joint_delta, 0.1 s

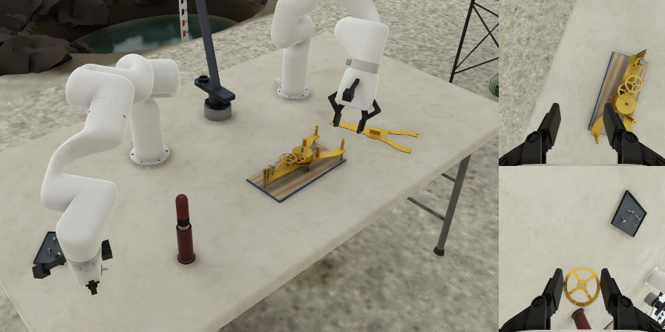R joints -35 54 -11 59 -2 93 64, 467 -742 93, -44 15 -89, -85 27 46, 53. L joints -8 11 35 114 17 40 -55, 559 40 221, 15 -40 -90, -94 -35 0, 61. Camera 1324 -1012 1020, -60 53 -60, 65 76 2

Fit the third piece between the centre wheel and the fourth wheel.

R505469500548498475498491
